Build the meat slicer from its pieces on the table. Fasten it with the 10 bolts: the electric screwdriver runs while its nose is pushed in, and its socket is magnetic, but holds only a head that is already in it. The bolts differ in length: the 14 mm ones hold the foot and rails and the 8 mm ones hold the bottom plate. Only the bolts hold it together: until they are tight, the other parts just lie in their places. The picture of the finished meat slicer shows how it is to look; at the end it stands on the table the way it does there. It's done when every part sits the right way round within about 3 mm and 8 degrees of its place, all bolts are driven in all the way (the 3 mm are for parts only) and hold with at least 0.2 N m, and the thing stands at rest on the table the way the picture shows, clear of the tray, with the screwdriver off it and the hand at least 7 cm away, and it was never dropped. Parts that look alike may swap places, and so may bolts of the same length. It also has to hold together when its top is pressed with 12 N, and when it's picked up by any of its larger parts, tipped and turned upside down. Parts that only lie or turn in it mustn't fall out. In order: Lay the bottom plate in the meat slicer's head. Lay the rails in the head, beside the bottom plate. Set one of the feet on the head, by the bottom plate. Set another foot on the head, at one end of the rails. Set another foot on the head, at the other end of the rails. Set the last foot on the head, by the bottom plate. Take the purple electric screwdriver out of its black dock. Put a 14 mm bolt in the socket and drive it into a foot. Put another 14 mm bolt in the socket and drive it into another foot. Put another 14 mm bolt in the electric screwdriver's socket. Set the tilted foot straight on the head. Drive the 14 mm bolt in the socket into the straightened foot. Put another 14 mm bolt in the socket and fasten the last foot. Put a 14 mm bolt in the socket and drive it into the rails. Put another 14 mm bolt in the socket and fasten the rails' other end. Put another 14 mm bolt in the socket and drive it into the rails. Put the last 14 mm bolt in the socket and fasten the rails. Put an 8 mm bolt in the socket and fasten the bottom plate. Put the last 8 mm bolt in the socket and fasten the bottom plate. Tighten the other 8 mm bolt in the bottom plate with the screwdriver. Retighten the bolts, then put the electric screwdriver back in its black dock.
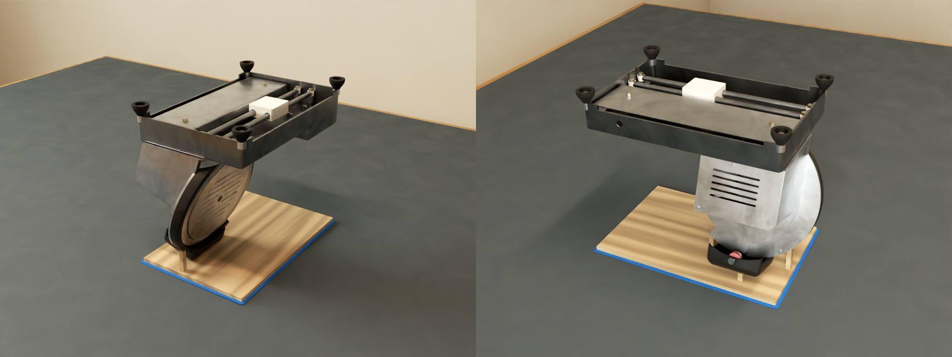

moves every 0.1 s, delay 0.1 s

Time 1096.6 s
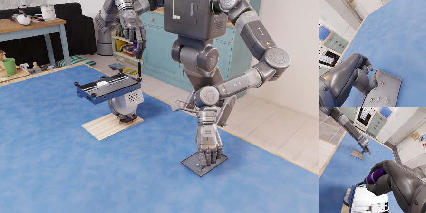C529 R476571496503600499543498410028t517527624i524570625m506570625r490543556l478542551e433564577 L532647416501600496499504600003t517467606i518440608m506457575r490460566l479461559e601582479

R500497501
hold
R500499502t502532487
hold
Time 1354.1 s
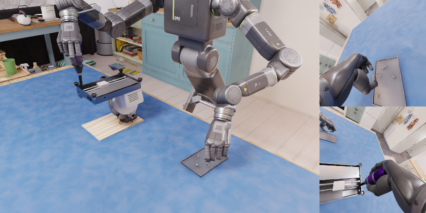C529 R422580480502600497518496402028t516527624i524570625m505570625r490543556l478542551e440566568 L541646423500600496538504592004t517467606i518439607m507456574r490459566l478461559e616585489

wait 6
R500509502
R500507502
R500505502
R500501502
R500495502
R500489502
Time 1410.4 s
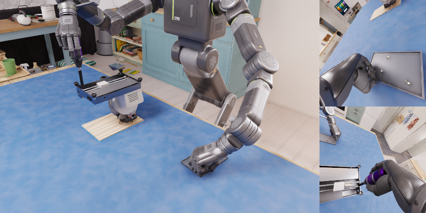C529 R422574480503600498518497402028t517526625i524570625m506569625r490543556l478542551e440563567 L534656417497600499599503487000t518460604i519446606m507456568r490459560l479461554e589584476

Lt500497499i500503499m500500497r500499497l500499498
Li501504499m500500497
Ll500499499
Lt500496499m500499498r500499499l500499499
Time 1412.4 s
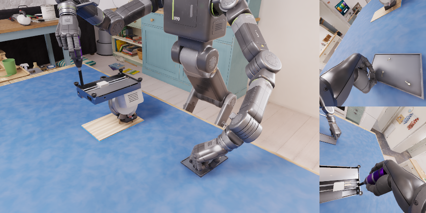C529 R422574480503600498518497402028t517526625i524570625m506569625r490543556l478542551e440563567 L534652417497600499599503487000t518460605i519447607m507456565r490458558l479459553e592583476

L500488501
hold
hold
L500498502
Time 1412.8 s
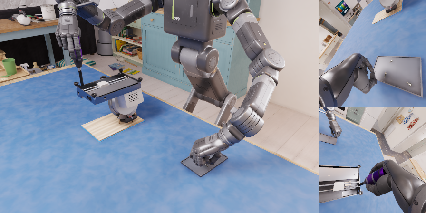C529 R422574480503600498518497402028t517526625i524570625m506569625r490543556l478542551e440563567 L534648417497600500599503487000t518460605i519447607m507456566r490458559l479459553e594582476

hold
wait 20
R504497503497501501500 L499497503499500499500
R510497504493502502500 L498496506497500498500
R518496506486504504500e498533521 L495493511495500497500
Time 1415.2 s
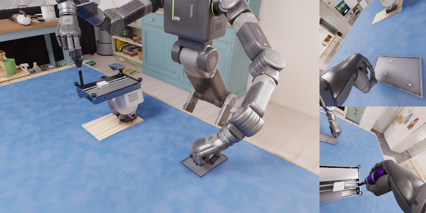C529 R423574480502600497517496402028t517526625i524570625m506569625r490543556l478542551e440564568 L534648417497600499599503487000t518460605i519447607m507456566r490458559l479459553e595582476

R527495508479505505500e495542533 L493491517492500495500
R538496510472505507500e494547545 L490487523489500494500
R547498511467504508500e500549549 L488486527487500493500
R552499511465501508500 L485485531485500493500
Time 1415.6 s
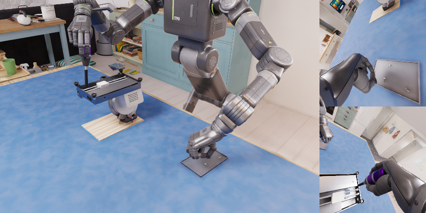C529 R432573481494596471512472405028t517526625i524570625m506569625r490543556l478542551e438579580 L532645422503599489599495487000t518460605i519447607m507456566r490458559l479459553e603580478

R553500510466496508500 L482486534483501494500
R549504507470489508500 L480487537481501495500
R545508505475482508500 L478488540480501497500
R535509503484479506500e484496526 L479490537480501499500
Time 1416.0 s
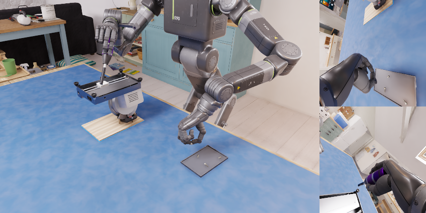C529 R452573483487572432521435427028t517526625i524570625m506569625r490543556l478542551e446599596 L525640434512593466598483489000t518460605i519447607m507456566r490458559l479459553e610576479

R526509501493478505500e461469517 L481492533482502501500
R519508499499477505500 L484495529484502502500
R515509498505477504500 L485495529483503503500e500515510
R515508497510477504500 L485495532482504505500
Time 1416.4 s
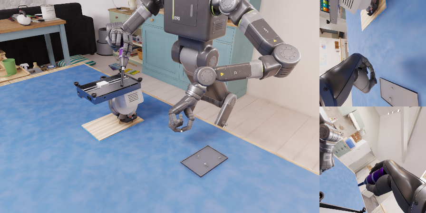C529 R465578483504561421545428447028t517526625i524570625m506569625r490543556l478542551e435592604 L518636447511582444598481491000t518460605i519447607m507456566r490458559l479459553e611581482

R520505498515478504500 L486493535481505507500
R529501499521481504500e493467465 L486492540479507509500
R537498501527488504500 L488489544477510510500
R541493502531498505500 L491487546477513511500
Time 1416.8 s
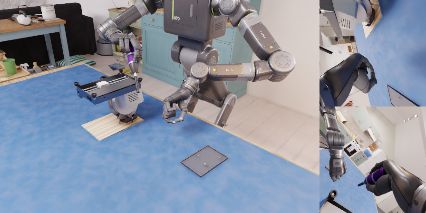C529 R474582482522575438564441451028t517526625i524570625m506569625r490543556l478542551e429578595 L511634460499566424599488488000t518460605i519447607m507456566r490458559l479459553e611589489

R544490504532508506500 L494486545478514511500
R546486506530516506500 L496486543480514510500
R544487507526520506500 L497486538482514509500
R538490506522521506500 L499487533485513508500
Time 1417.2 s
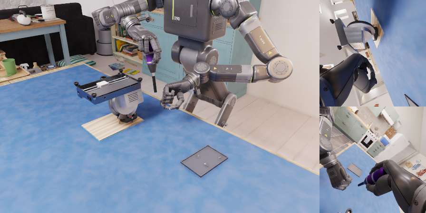C529 R492580484513596474563472428028t517526625i524570625m506569625r490543556l478542551e430558578 L507628476477540411596497473000t518460605i519447607m507456566r490458559l479459553e617596500

R529497505517518505500 L500489526489511507500
R518505503511512503500 L499492517492508505500
R509512502506506501500 L499495510495505502500
R503516502502503500500
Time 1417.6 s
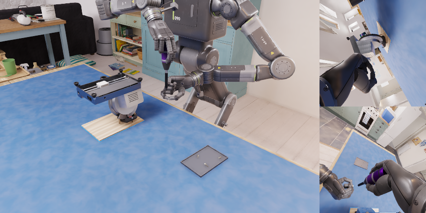C529 R504579487503600497545496411028t517526625i524570625m506569625r490543556l478542551e437547565 L506623487460522411591500459000t518460605i519447607m507456566r490458559l479459553e622596507

R501515502500501500500 L499499502
R500512502t501532488 L499499501
R500506501
R500502501
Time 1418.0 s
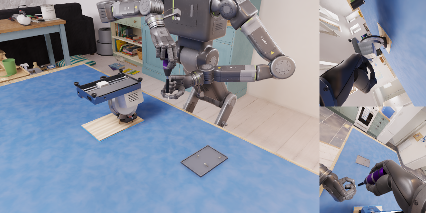C529 R505586487502600499543498410028t517526625i524570625m506569625r490543556l478542551e438550565 L506623488458520411590500457000t518460605i519447607m507456566r490458559l479459553e623596507

hold
hold
Rt502532488
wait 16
Lt501498500
hold
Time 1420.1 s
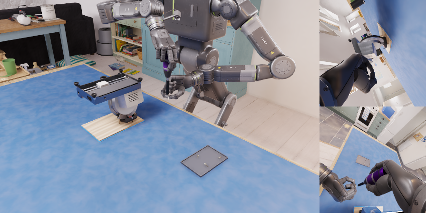C529 R505587487502600499543498410028t517526625i524569625m506569625r490543556l478542551e438551565 L506623488458520411590500457000t518460605i519447607m507456566r490458559l479459553e623596507

hold
hold
hold
hold
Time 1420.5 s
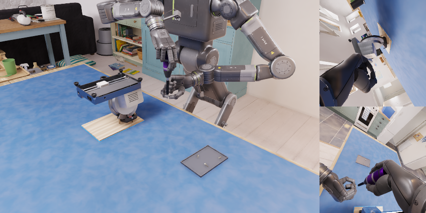C529 R505587487502600499543498410028t517526625i524569625m506569625r490543556l478542551e438551565 L506623488458520411590500457000t518460606i519447607m507456566r490458559l479459553e623596507

Lt500498499
hold
Rt503533488
hold
hold
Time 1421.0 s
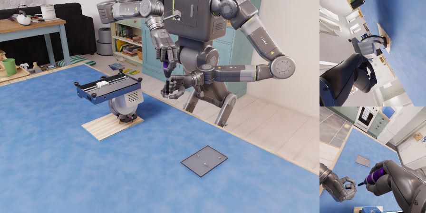C529 R505587487502600499543498410028t517527625i524570625m506569625r490543556l478542551e438551565 L506623488458520411590500457000t518460606i519447607m507456566r490458559l479459553e623596507

hold
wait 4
Rm499484494
hold
hold
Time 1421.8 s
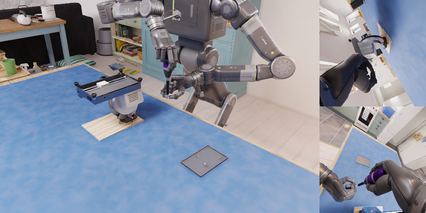C529 R505587487502600499543498410028t518527625i524570625m506569625r490543556l478542551e438551565 L506623488458520411590500457000t518460606i519447607m507456566r490458559l479459553e623596507

Rt501532488
hold
Rm500485494
hold
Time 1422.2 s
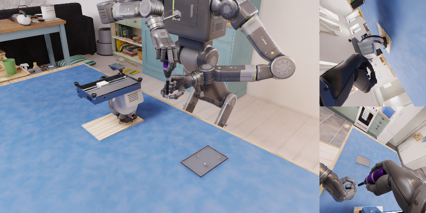C529 R505587487502600499543498410028t517527625i523570625m505569625r490543556l478542551e438551565 L506623488458520411590500457000t518460606i519447607m507456566r490458559l479459553e623596507

hold
hold
R500499502500496500500
R500500504500489499500
R500500506500485499500
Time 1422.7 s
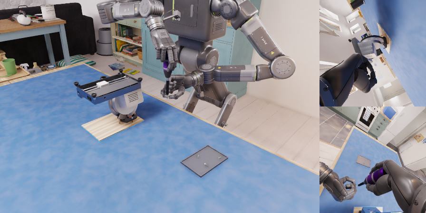C529 R505587488502600499546498411028t517527625i523570625m505569625r490543556l478542551e438551565 L506623488458520411590500457000t518460606i519447607m507456566r490458559l479459553e623596507

R501501506500483499500
R501502505500483500500
R500501503500483500500
R500500502500483500500
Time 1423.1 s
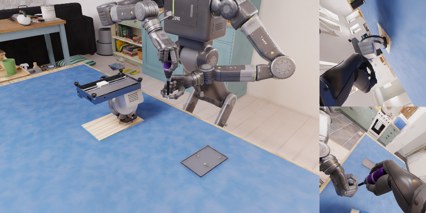C529 R506588489503600500565498424028t517527625i523570625m505569625r490543556l478542551e438553566 L506623488458520411590500457000t518460606i519447607m507456566r490458559l479459553e623596507

R500500501500483499500
R500501501500487499500
R500500502t501532487
hold
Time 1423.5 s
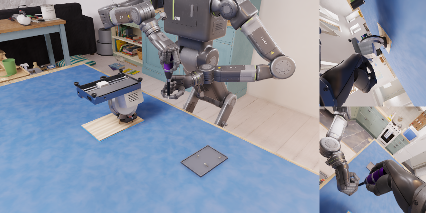C529 R506589489504600500579497439028t517527625i523570625m505569625r490543556l478542551e440555565 L506623488458520411590500457000t518460606i519447607m507456566r490458559l479459553e623596507

R499497502
R498498501
R498498500
R498499499499498500500 Lt499498499
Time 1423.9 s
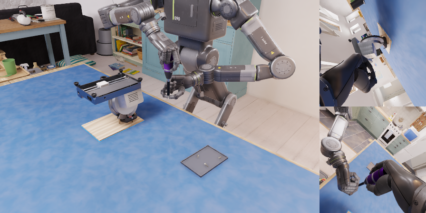C529 R506589490504600500579497439027t516527625i523570625m505569625r490543556l478542551e440555565 L506623488458520411590500457000t518460606i519447607m507456566r490458559l479459553e623596507

R500499499499495500500
R501498500500499500500
R502498501500506500500 Lt500498499
R501498501500505500500
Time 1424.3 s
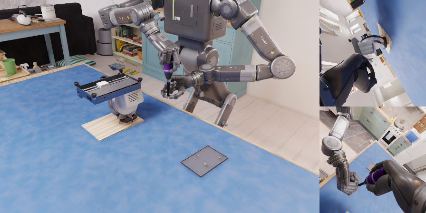C529 R506589489504600500580497440027t516527625i523570625m505569625r490543556l478542551e440556564 L506623488458520411590500457000t517460605i519447607m507456566r490458559l479459553e623596507

R501499502500495500500
R500498503500487500500
R499499503500484500500
R498499502500485500500
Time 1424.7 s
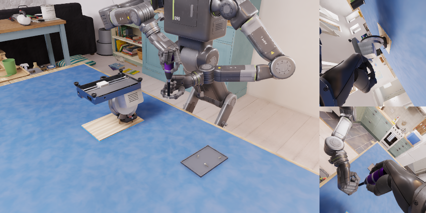C529 R506590490504600500585497447027t516527625i523570625m505569625r490543556l478542551e441556564 L506623488458520411590500457000t518460605i519447607m507456566r490458559l479459553e623596507

R498498501500486500500
R498498500500495500500
R498498499500507500500
R499499500500517500500
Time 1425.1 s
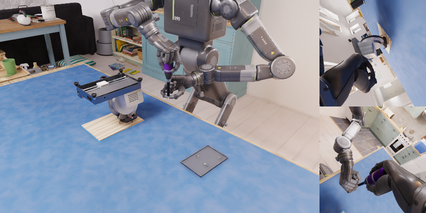C529 R506590489504600501590497458027t516527625i523570625m505569625r490543556l478542551e443557562 L506623488458520411590500457000t518459605i519447607m507456566r490458559l479459553e623596507

R500499500499520500500
R501498501499521500500
R501498502499520500500 Li500502499
R500498502500519500500
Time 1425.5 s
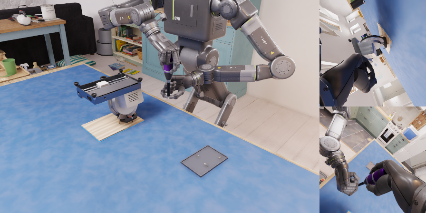C529 R506590489504600500576497435027t516527625i523570625m505569625r490543556l478542551e440556565 L506623488458520411590500457000t518460606i519447607m507456566r490458559l479459553e623596507

R500498501500517500500
R500498501500507500500
R500499501499493500500
R500499501499483500500
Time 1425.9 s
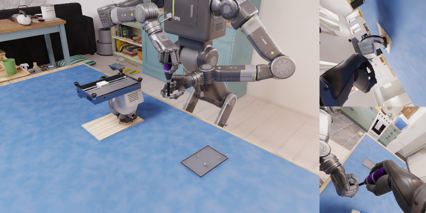C529 R506590489504600500564497424027t516527625i523570625m505569625r490543556l478542551e438555566 L506623488458520411590500457000t518460606i519447607m507456566r490458559l479459553e623596507

R500499501500480500500
R500498501500480500500
R499499502500480500500
R498498501500482500500
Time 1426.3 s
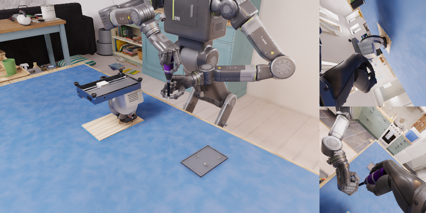C529 R506590489503600500582497443027t516527625i523570625m505569625r490543556l478542551e440556564 L506623488458520411590500457000t518460606i519447607m507456566r490458559l479459553e623596507

R499498501500485500500
R499499500500495500500
R499499501500509500500
R499499501500513500500
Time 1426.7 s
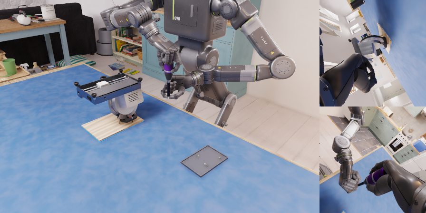C529 R506590489504600501589497455027t516527625i523570625m505569625r490543556l478542551e443557562 L506623488458520411590500457000t518460606i519447608m507456566r490458559l479459553e623596507

R500499502500508500500
hold
R500499501
hold
L500498501
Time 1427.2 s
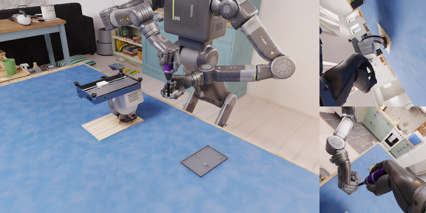C529 R506590489504600501584497447027t516527625i523570625m505569625r490543556l478542551e441557564 L506623488458520411590500457000t518460606i519447608m507456566r490458559l479459553e623596507

hold
Re528554498
Le499498498
Lt500497498
hold
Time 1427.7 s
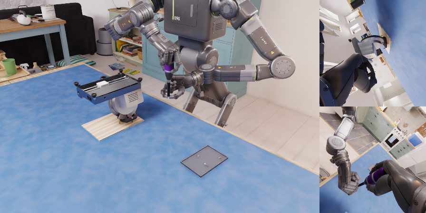C529 R506591490504600501585497447027t516527625i523570625m505569625r490543556l478542551e448570563 L506623488458520411590500457000t518460606i519447608m507456566r490458559l479459553e623596507

L499500501
L499501501
L500502501
L500503501
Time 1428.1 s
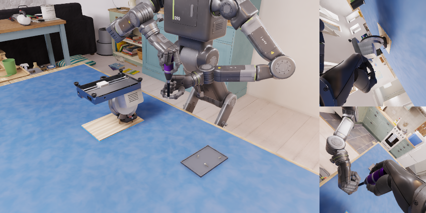C529 R506591489504600501585497447027t516527625i523570625m505569625r490543556l478542551e448571563 L506623488458520411590500457000t518460606i519447608m507456566r490458559l479459553e622596507

L500505501
L500506501
L500506501
L500505502
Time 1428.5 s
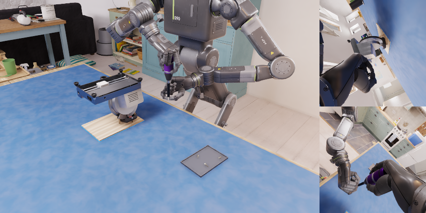C529 R506591489504600501585497447027t516527625i523570625m505569625r490543556l478542551e448571563 L506625488458520411590500457000t517459606i519446608m507456566r490458559l479459553e623596508

L501505504
L501504505t500499500
L501502505
L499498500
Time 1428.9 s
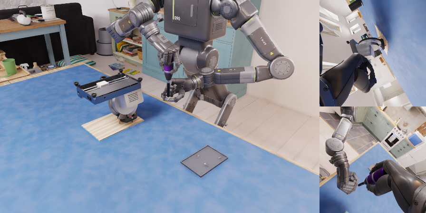C529 R506591489504600501585497447027t516527625i523570625m505569625r490543556l478542551e448571563 L507627489458520411590500457000t517459605i519447607m507456566r490458559l479459553e623597509

L499497499
hold
Rt503532487
hold
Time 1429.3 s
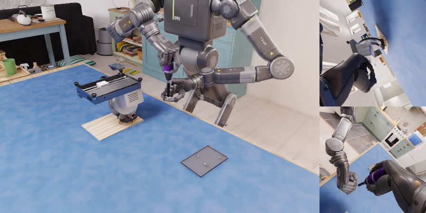C529 R506591489504600501585497447027t516527625i523570625m505569625r490543556l478542551e448571563 L507627489458520411590500457000t517459605i519447607m507456566r490458559l479459553e623597509

hold
hold
hold
hold
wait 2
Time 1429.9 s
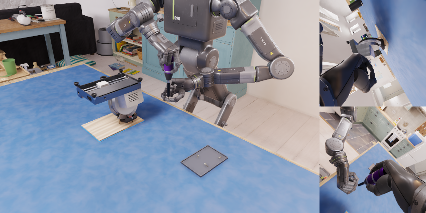C529 R506591489504600501585497447027t517527625i523570625m505569625r490543556l478542551e448571563 L507627489458520411590500457000t517459605i519447607m507456566r490458559l479459553e623597509

hold
L500500502
Rt502532487 L501501503
hold
L500500502
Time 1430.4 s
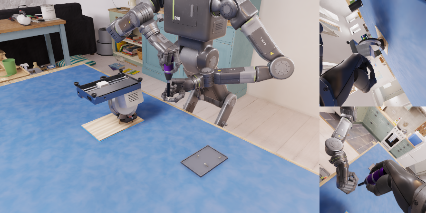C529 R506591489504600501585497447027t517527625i523570625m505569625r490543556l478542551e448571563 L507627489458520411590500457000t517459605i519447607m507456566r490458559l479459553e623597509

hold
hold
hold
hold
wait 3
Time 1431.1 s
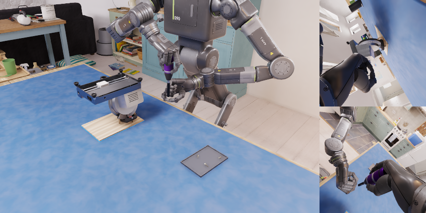C529 R506591489504600501585497447027t517527625i523570625m505569625r490543556l478542551e448571563 L507628490458520411590500457000t517459605i519447607m507456566r490458559l479459553e623597510

hold
hold
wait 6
Rm501485494
hold
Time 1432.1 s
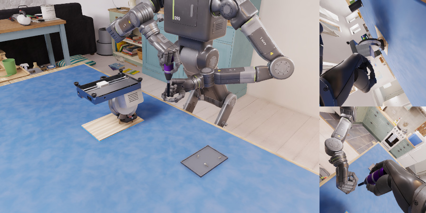C529 R506591489504600501585497447027t517527625i523570625m505569625r490543556l478542551e448571563 L507628490458520411590500457000t517459605i519447607m507456566r490458559l479459553e623597510

hold
hold
hold
hold
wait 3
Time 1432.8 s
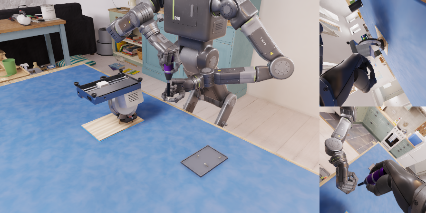C529 R506591489504600501585497447028t517527625i524570625m506569625r490543556l478542551e448571563 L507628490458520411590500457000t517459605i519447607m507456566r490458559l479459553e623597510

hold
hold
hold
hold
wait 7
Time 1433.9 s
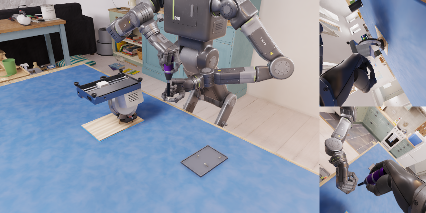C529 R506591489504600501585497447028t517527625i524570625m506569625r490543556l478542551e448571563 L507628490458520411590500457000t517459605i519447607m507456566r490458559l479459553e623597510

hold
hold
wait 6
Rt503533487
R499496502 L500499502t501500500i500501500m500500502r500500501l501500501
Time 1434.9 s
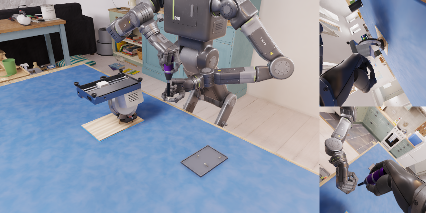C529 R506591489504600501585497447028t517527625i524570625m506569625r490543556l478542551e448571563 L507628490458520411590500457000t517459605i519447607m507456566r490458559l479459553e623597510

R498493502e496494501 L502499503t500503500i499497500m500501503r500500502l501501502
R496490507498503499500e487491506 L506502500502498497500t500507501i499493500m500502505l501502503
R492487513497507498500 L511506495504496495500t500507501i499492500m499502504r500502504l501502503
R486485523495511496500e474502525 L516512486507494491500m499501503r500502504l500501503
